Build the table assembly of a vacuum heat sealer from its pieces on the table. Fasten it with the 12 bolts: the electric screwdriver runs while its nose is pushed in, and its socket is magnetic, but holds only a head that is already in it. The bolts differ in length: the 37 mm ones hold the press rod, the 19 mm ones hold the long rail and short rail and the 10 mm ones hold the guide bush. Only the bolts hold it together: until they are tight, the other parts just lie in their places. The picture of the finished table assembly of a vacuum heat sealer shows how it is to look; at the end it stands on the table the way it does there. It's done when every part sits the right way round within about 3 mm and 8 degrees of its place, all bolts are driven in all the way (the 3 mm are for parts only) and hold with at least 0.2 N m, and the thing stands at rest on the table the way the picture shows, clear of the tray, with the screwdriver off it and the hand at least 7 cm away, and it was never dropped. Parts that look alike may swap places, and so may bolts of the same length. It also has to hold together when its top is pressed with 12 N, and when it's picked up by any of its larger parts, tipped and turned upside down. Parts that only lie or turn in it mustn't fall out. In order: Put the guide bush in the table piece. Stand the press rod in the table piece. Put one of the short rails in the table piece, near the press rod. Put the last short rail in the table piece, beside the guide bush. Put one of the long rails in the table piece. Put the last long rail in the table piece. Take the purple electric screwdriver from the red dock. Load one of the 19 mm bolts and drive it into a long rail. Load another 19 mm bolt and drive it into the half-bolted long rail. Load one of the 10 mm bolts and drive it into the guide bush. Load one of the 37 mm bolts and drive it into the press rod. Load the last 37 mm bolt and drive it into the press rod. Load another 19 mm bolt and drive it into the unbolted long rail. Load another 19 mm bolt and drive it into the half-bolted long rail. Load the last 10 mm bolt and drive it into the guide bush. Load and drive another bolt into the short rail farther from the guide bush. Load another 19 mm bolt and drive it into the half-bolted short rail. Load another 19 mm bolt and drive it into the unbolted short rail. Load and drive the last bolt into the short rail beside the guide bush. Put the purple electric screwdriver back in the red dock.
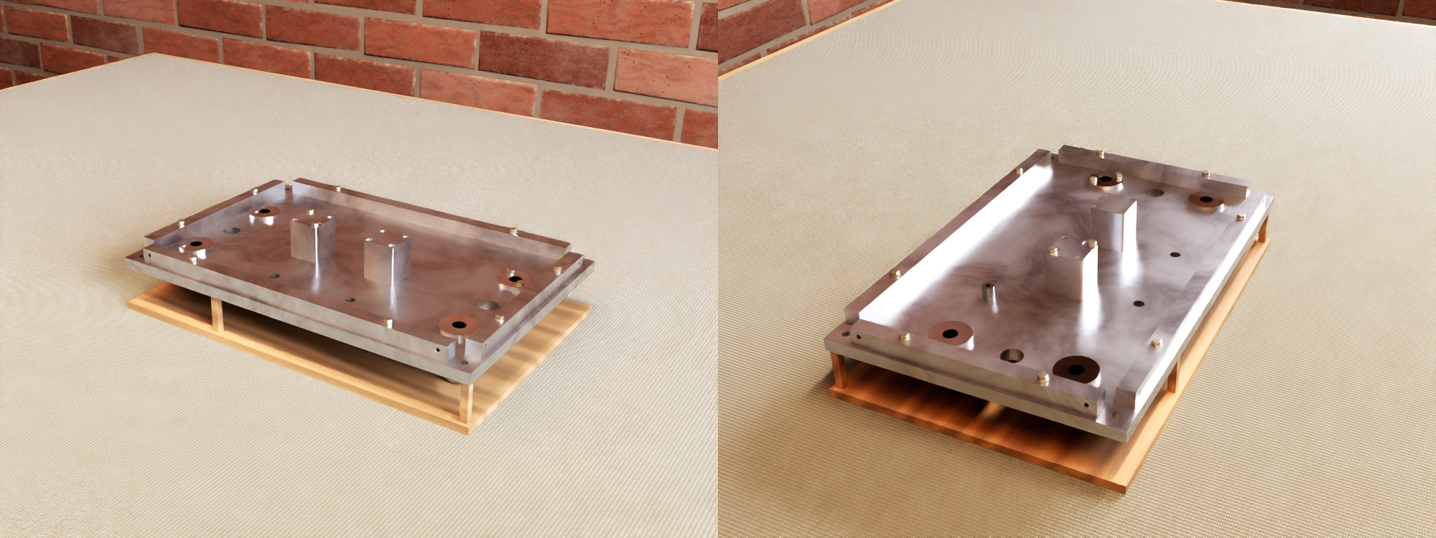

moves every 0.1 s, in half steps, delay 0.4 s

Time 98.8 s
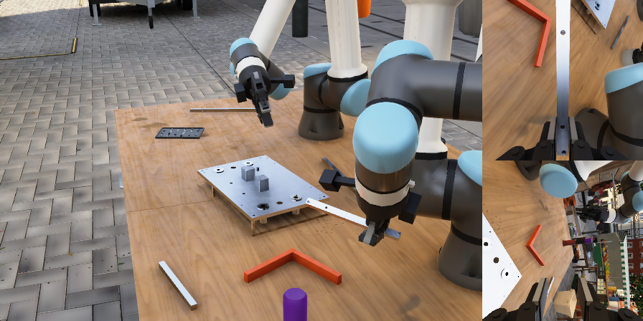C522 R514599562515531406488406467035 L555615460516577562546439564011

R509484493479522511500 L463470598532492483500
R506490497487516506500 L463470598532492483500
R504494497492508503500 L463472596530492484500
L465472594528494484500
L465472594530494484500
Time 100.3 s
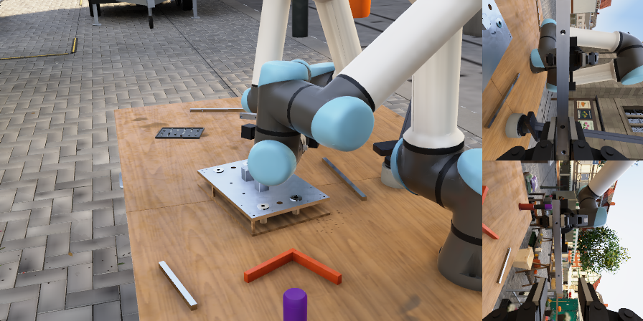C522 R519591559476500403500400500035 L529593533525506597504400505011

hold
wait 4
R500500498
R497500494
R496500488
R495500480
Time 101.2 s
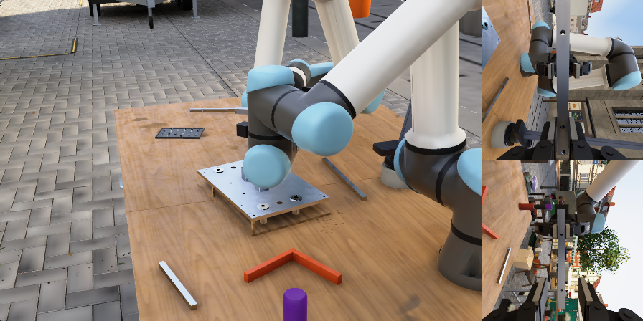C522 R519591559476499403500400500035 L528592538525501597500400501011

R494500473
R495500462
R495502462
R493502465
R494500473
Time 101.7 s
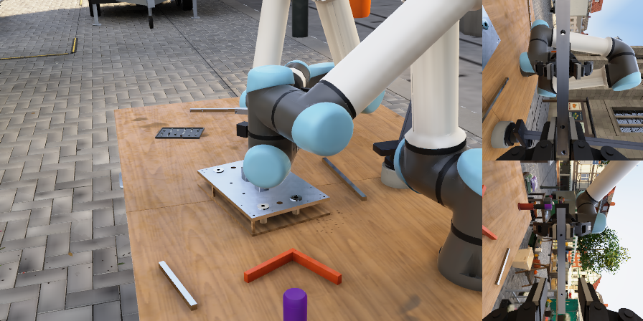C522 R518591557476500403500400500035 L528592538525501597500400501011

R496500482
R499500490
L498500500
hold
R500500500500500500465 L500500500
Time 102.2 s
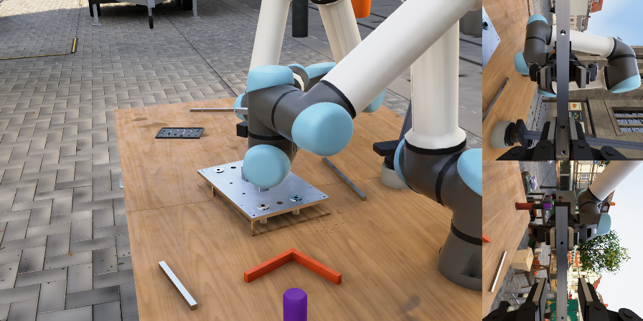C522 R517591547476499403500400500035 L528592538525501597500400501011

hold
hold
hold
hold
hold
